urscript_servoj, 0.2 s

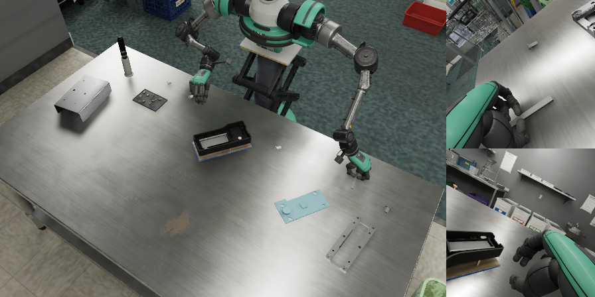R joints 36 41 -47 129 1 -63 66, 521 -53 135, 44 27 -86, 88 4 47, 20, tips 15 29 124, 24 64 125, 6 64 125, -10 40 66, -21 39 60. L joints 93 79 -112 74 57 -68 108, 431 668 -4, 1 0 -100, 11 -99 0, 0, tips 18 -37 106, 19 -57 107, 7 -45 63, -10 -43 56, -22 -42 51. Torso joints 209. Base. Camera 1525 736 1349, -52 -36 -77, -56 83 -1
servoj([0.6317, 0.7130, -0.8254, 2.2436, 0.0145, -1.1026, 1.1446]) # right
rq_move(201) # right
set_thumb([0.015, 0.029, 0.124]) # right
set_index([0.024, 0.064, 0.125]) # right
set_middle([0.006, 0.064, 0.125]) # right
set_ring([-0.010, 0.040, 0.066]) # right
set_little([-0.021, 0.039, 0.060]) # right
servoj([1.6203, 1.3776, -1.9615, 1.2975, 0.9879, -1.1794, 1.8919]) # left
rq_move(255) # left
set_thumb([0.018, -0.037, 0.106]) # left
set_index([0.019, -0.057, 0.107]) # left
set_middle([0.007, -0.045, 0.063]) # left
set_ring([-0.010, -0.043, 0.056]) # left
set_little([-0.022, -0.042, 0.051]) # left
set_torso([0.209])
set_base([0.000, 0.000, 0.0000])

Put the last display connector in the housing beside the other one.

servoj([0.6313, 0.7123, -0.8260, 2.2424, 0.0137, -1.1020, 1.1449]) # right
set_middle([0.006, 0.065, 0.125]) # right
servoj([1.5851, 1.3792, -1.9223, 1.2955, 0.9799, -1.1825, 1.8893]) # left
set_thumb([0.018, -0.043, 0.103]) # left
set_index([0.020, -0.051, 0.104]) # left
set_ring([-0.010, -0.042, 0.056]) # left
set_little([-0.021, -0.041, 0.052]) # left
